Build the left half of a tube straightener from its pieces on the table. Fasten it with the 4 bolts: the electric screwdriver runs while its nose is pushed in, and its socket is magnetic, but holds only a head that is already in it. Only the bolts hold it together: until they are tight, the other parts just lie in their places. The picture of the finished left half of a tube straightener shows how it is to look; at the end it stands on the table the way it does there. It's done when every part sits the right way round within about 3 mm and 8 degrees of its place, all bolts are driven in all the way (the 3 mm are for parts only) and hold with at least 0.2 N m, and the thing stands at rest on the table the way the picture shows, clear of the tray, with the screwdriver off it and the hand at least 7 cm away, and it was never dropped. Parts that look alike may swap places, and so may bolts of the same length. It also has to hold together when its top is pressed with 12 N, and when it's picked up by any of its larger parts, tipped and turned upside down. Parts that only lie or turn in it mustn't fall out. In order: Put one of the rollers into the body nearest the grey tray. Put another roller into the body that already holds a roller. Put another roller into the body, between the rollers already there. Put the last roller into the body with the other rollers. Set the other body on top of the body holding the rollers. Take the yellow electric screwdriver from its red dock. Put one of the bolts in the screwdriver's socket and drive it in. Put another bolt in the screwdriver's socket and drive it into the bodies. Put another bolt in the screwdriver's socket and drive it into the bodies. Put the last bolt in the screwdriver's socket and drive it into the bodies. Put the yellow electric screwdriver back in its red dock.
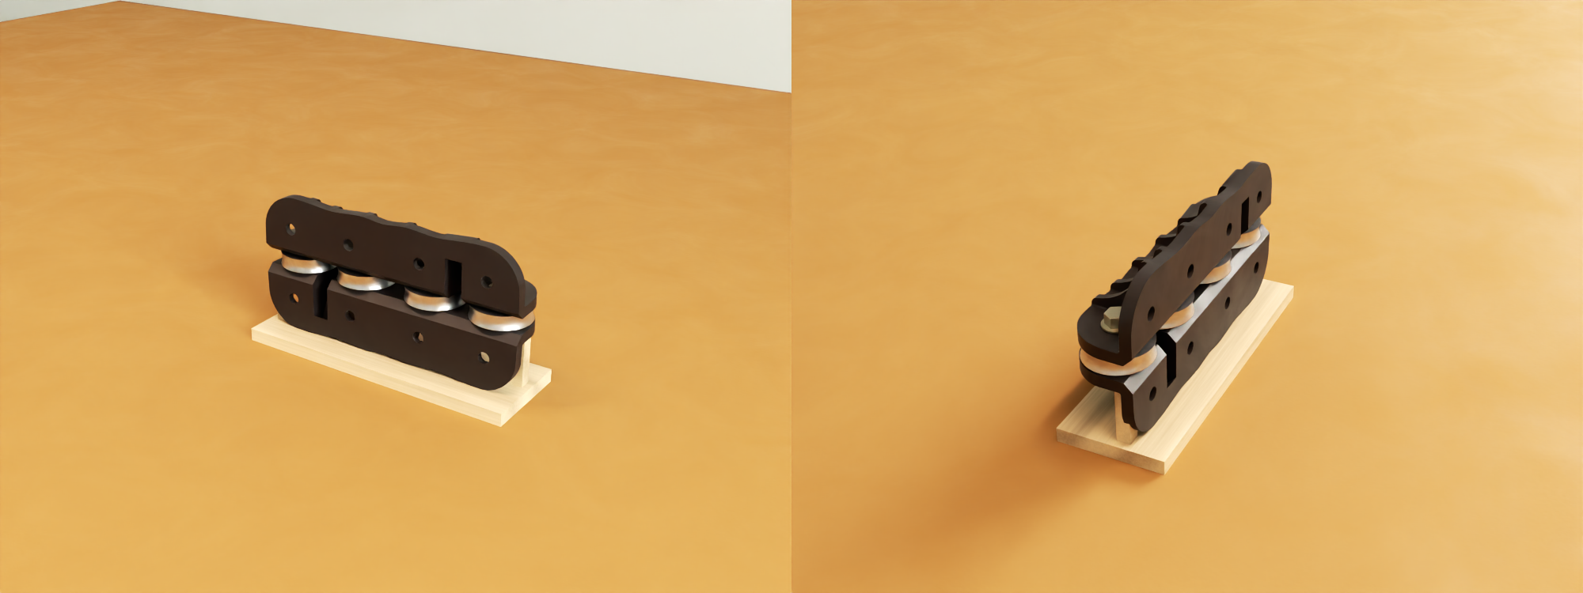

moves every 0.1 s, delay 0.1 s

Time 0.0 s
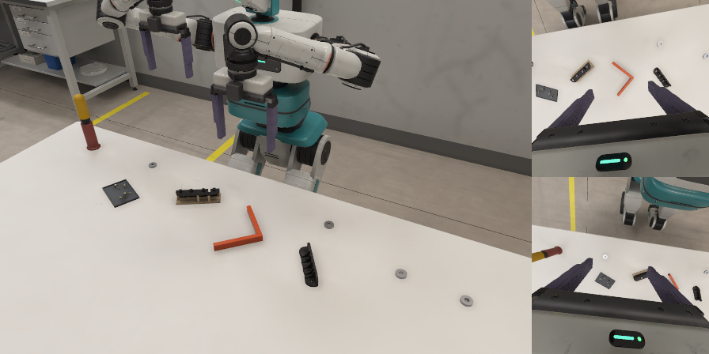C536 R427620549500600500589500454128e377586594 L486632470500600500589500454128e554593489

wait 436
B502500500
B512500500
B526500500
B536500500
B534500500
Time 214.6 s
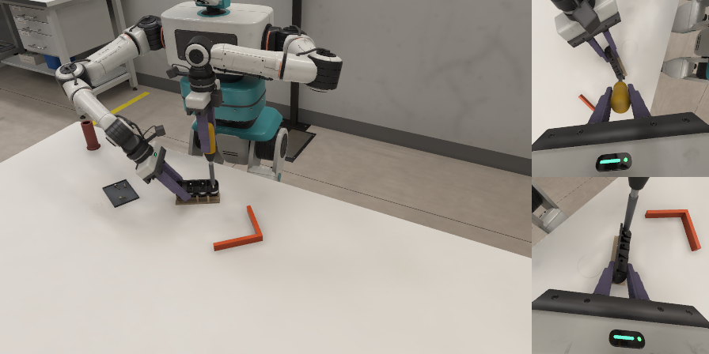C536 R440694496557582503506500400028e353623550 L459652497499600500522500598036e534597496

hold
hold
hold
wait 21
L499499500
L499501500
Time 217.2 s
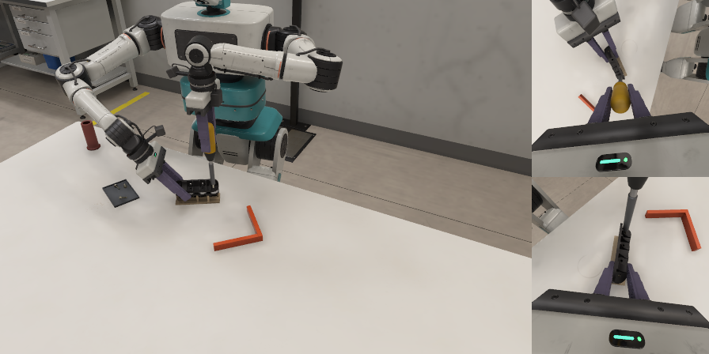C536 R440694496557582503506500400028e353623550 L459652497499600501522500598036e534597496

L499502500500500500500
L500503500
L500503500
L500503500
L500504500
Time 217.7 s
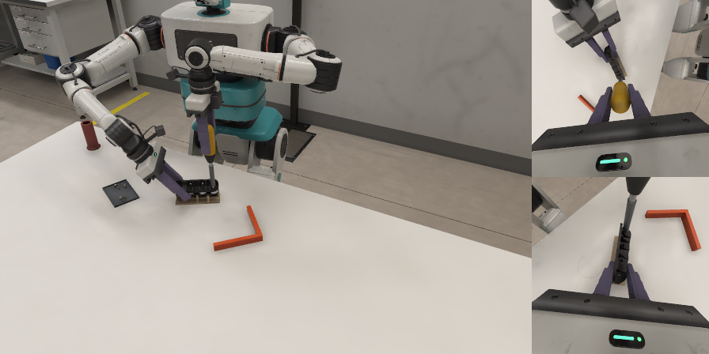C536 R440694496557582503506500400028e353623550 L458653497499600501522500598036e533598496

L500507500
L500508500
L500507500
L500507500
hold
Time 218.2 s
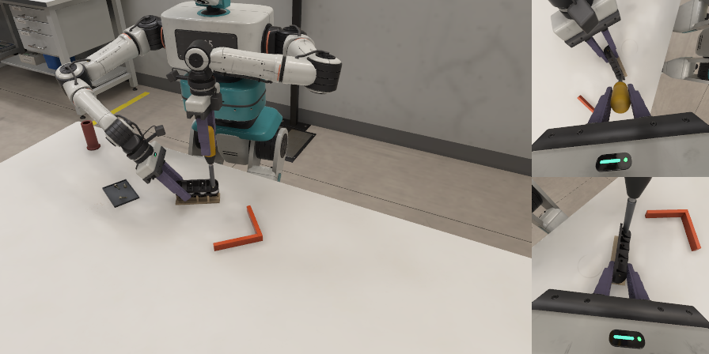C536 R440694496557582503506499400028e353623550 L458655497500600500522500598036e533599496

hold
L500508500
hold
hold
hold
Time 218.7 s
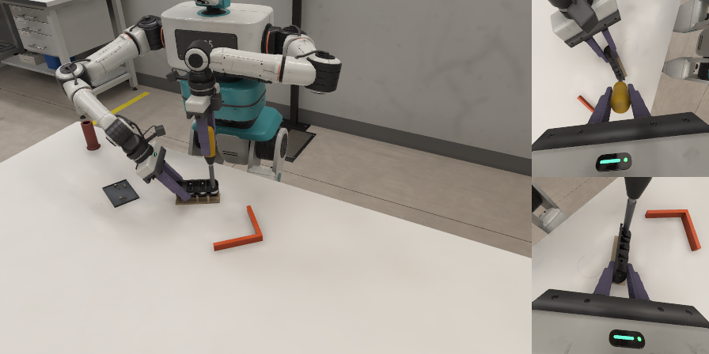C536 R440694496557582503506499400028e353623550 L458655498500600500522500598036e533599496

hold
L500508500
hold
L500508500
L500509500
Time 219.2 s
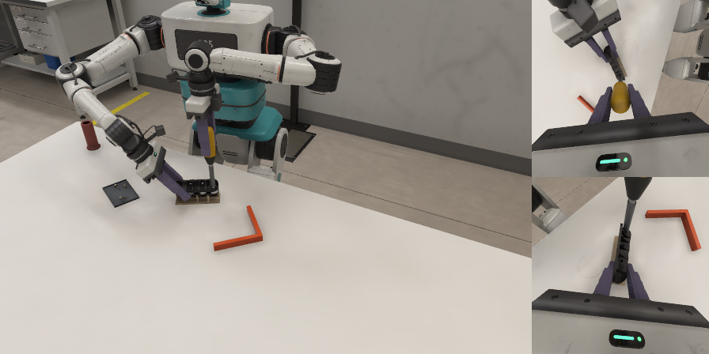C536 R440694496557582503506499400028e353623550 L458655498500600500522500598036e533599496

R501500500500500500490
R501500500500500500490 L500509500
R501500500500500500490 L500509500
L500509500
hold
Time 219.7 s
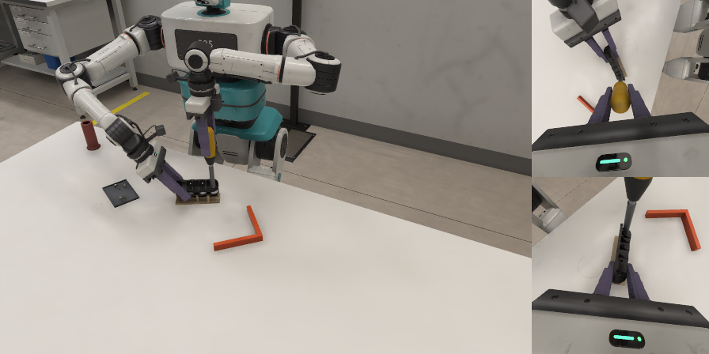C536 R440694496557582503506499400028e353623550 L458655498500600500522500598036e533599496

L500509500
hold
hold
L500509500
hold
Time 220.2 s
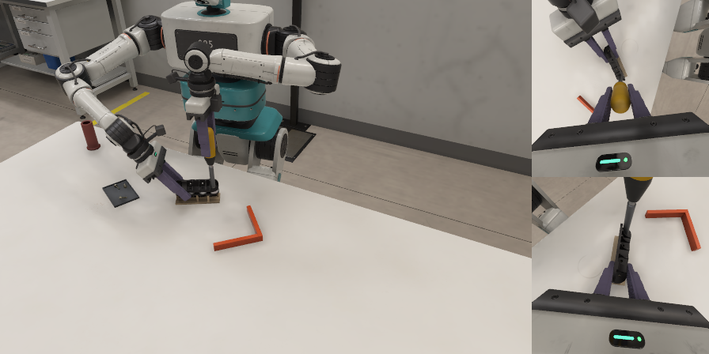C536 R440694496557582503506499400028e353623550 L458656498500600500522500598036e533599496

L500509500
hold
L500510500
hold
hold
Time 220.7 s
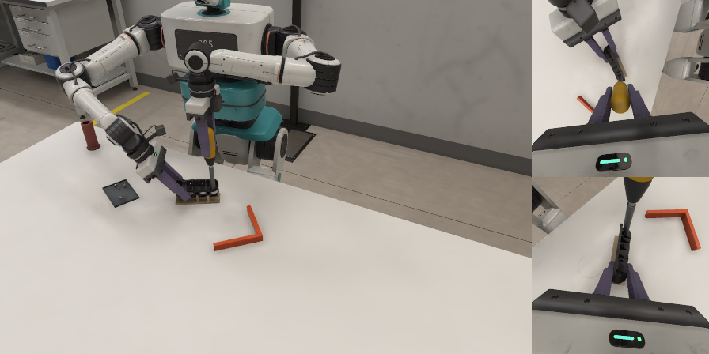C536 R440694496557582503506499400028e353623550 L458656498500600500522500598036e533599496

hold
hold
hold
hold
L500509500
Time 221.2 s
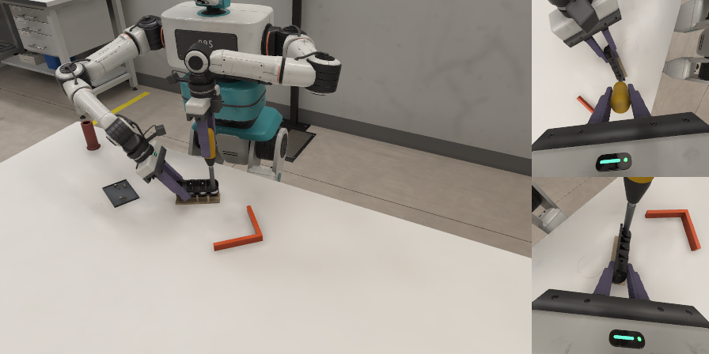C536 R440694496557582502506499400028e353623550 L458656497500600500522500598036e533600496

hold
hold
hold
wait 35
L500508499
R501502500 L500503499
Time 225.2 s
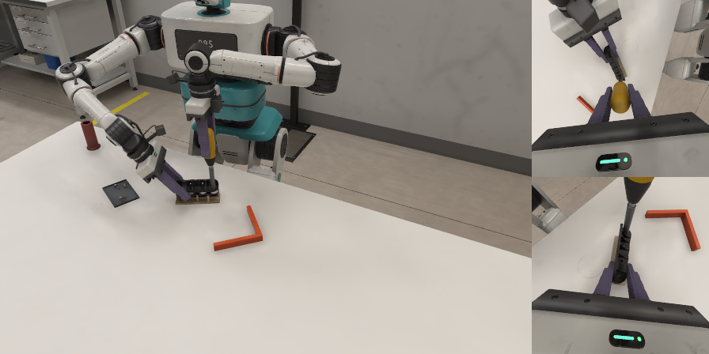C536 R440694496557582502506499400028e353623550 L458656497500600501522500598036e533600496

R501504500 L500497499
L500486500
L500476500
R500504500 L500470500
L501473500
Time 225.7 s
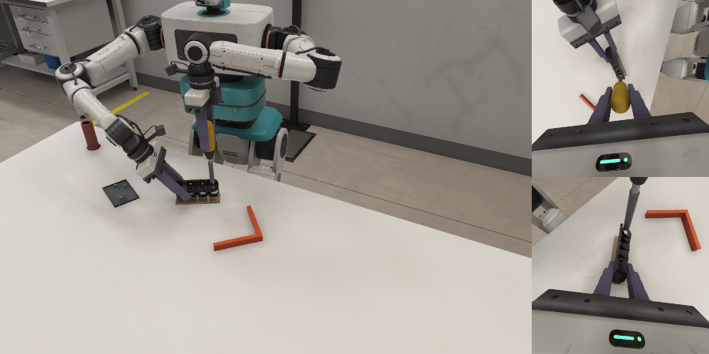C536 R440694496557582503506499400028e353623550 L458648497499600500522500598036e533597496

R500502500 L501479500e498484503
R500501500500500500515 L500486500
R500500500500500500512 L499493500e499491502
hold
L500499500
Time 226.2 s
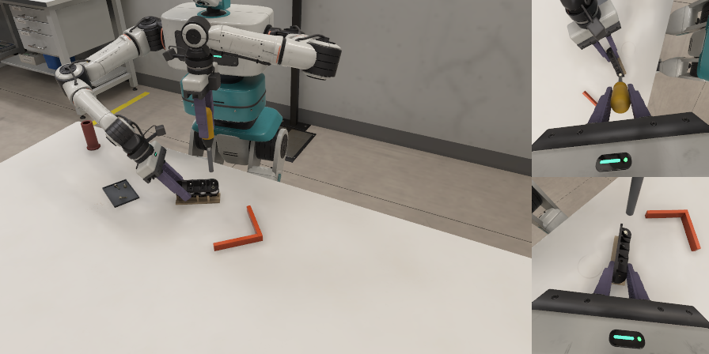C536 R440694496557582503506499400028e353624550 L458641497499600501522500598036e532590497

hold
hold
hold
hold
R499499500
R494493500
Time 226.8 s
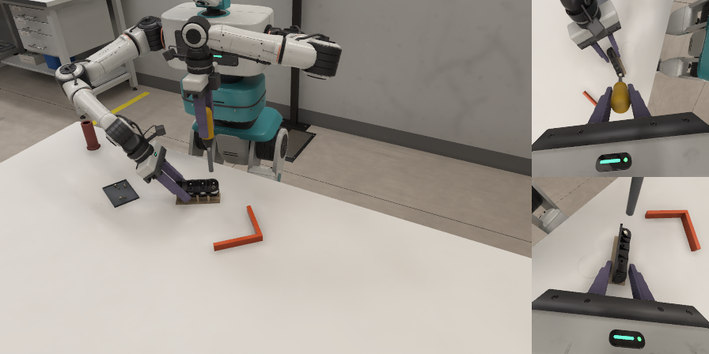C536 R440694496557582503506499400040e353624550 L458641497499600501522500598036e532590497

R488485500
R480475501
R474468501500501500472
R471470498500508502500
R473477497501516504500
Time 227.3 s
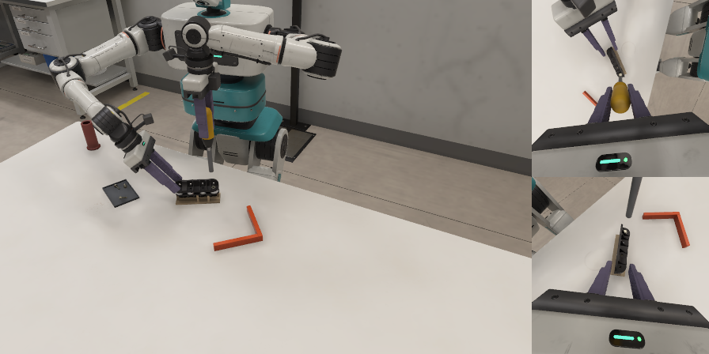C536 R431683496557582502505499400040e347619554 L458641497499600501522500598036e533590497

R479489497501523506500
R484499497502528507500
R486503498503529507500e493481508
R486504498503529507500
R486504498504530507500
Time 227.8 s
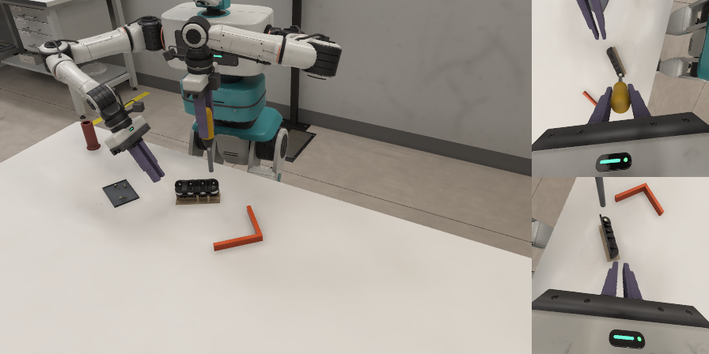C536 R419678495541589480457499410012e339607562 L458640497499600501522500598036e533590497

R486504499505530506500
R486503500505530506500
R485503501506530505500
R485504502507530504500
R486504502507530504500e510492489
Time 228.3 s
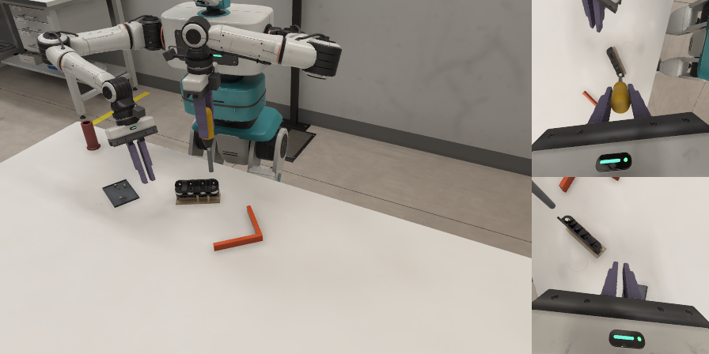C536 R412680495519594471418499443012e341603560 L458641497499600501522500598036e533590497

R486504502507530503500
R486503502507530502500
R487503503508530501500
R487504504508530500500
R488504504508530499500
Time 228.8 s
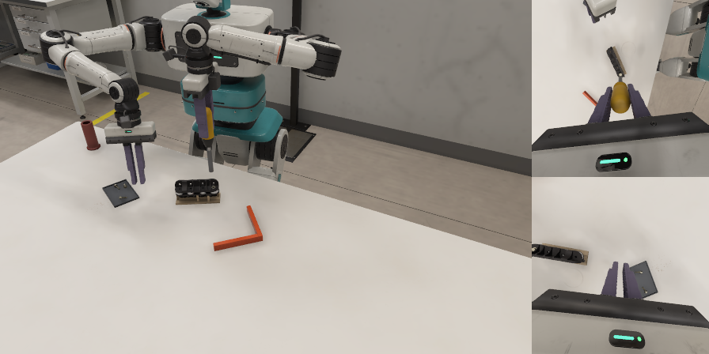C536 R404682496500598480400499497012e346600555 L458640497499600501522500598036e532590497

R489503504507530499500e505498495
R489503504507529498500
R489502504507529497500
R489503505507530496500
R490503504506530495500
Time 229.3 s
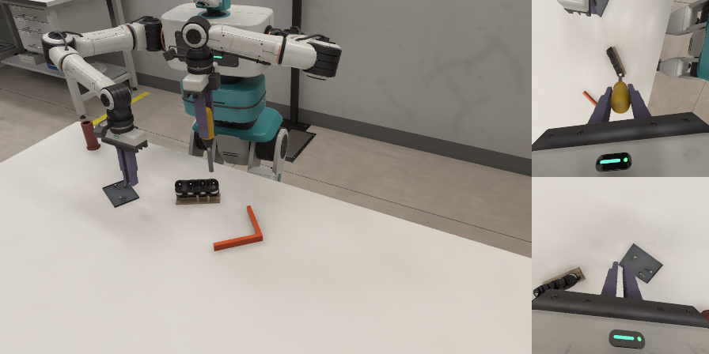C536 R398683499496600496414499551012e348601553 L458641497499600501522500598036e532590497

R491503503505529495500
R492504503504529495500
R492505502504528494500
R493507501503525494500
R495515501502519495500
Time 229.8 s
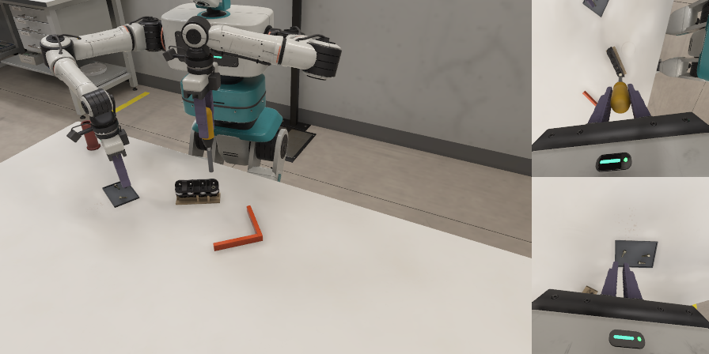C536 R394685500507600505455499589012e344604556 L458641497499600501522500598036e532590497

R496522500501512497500
R498520500500506499500
R499514500
R500507501e501499499
R500502500
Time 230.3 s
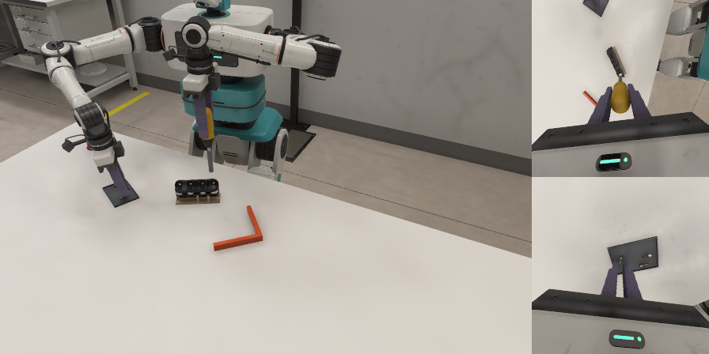C536 R392694500513599505475499597012e343609558 L458641497499600501522500598036e532590497

hold
hold
hold
hold
hold
hold
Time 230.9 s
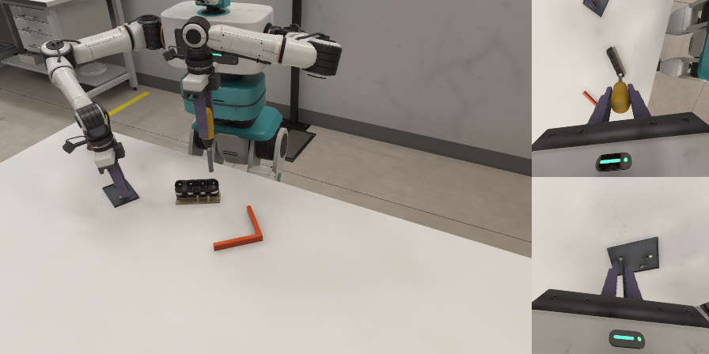C536 R392695500513599505475499597012e343609558 L458641497499600501522500598036e533589497

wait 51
R500501500
R500504499
R500507499500501500500
R500507499
R501505500
hold
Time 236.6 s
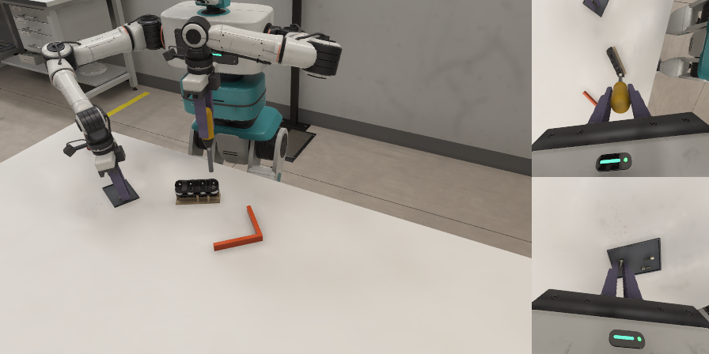C536 R392697500513599504476499597012e343610557 L458641497499600501522500598036e533589497

hold
R500501500500500500488
hold
hold
hold
hold
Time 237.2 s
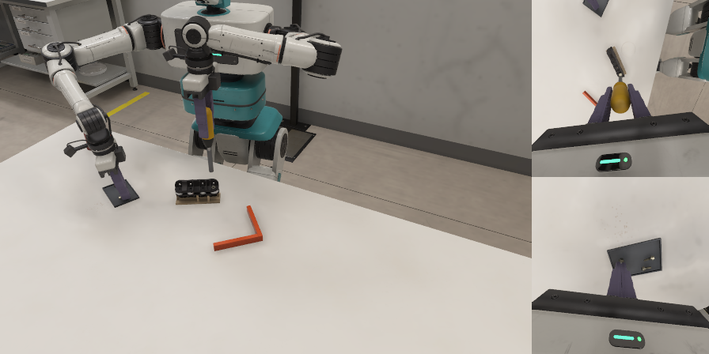C536 R392698500513599504476499597002e343610557 L458641497499600501522500598036e533589497

hold
hold
R500501501
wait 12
R500500501
R500492501 L498498499
R500481501500499500500 L496497497501500502500
R501470500499493502500 L494497496502500504500
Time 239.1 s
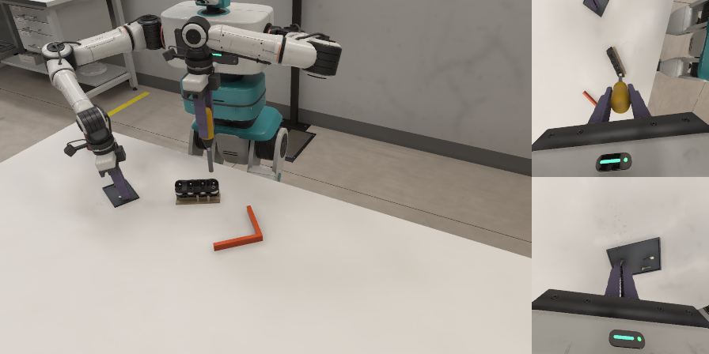C536 R392696500513599504476499597004e343609558 L458641497499600501522500598036e532589497

R503464500499484504500 L493497495503500505500
R507472499498477506500 L491495493504501506500
R510485498496473508500 L488494492504501507500
R511494498495470508500 L487494491504500508500
R511497498494470507500 L487493490504500509500
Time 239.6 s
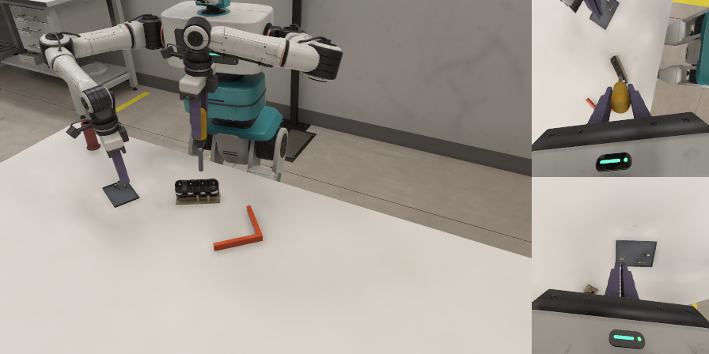C536 R395682500503600503446499584004e345602555 L453639494489599507523496597036e533592497

R512497497493471506500 L488492490505500509500
R513497497492470505500e503492498 L488493491505500508500
R512497497492470504500 L488494492504500508500
R512497497491471504500 L489494492503499507500
R513497497491471502500 L491495493503499506500
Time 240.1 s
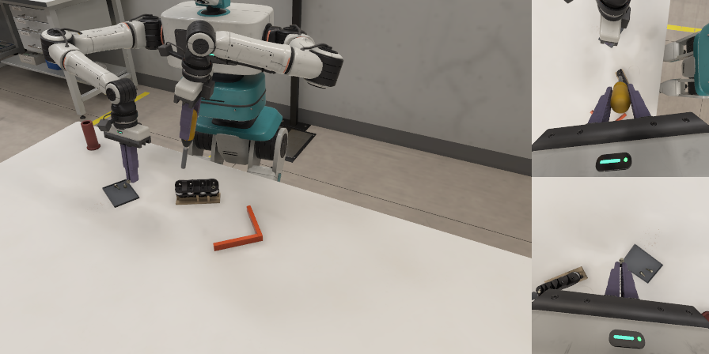C536 R401681498494599487408499540004e348598553 L446635489474595516524491597036e534595496

R515497497491470501500 L491497495503500506500
R516497498491470500500 L491498497503500505500
R516496498490470499500 L493500497502500504500
R516496498491470498500e489501513 L494502499
R517496498491471497500 L496503500500499501500
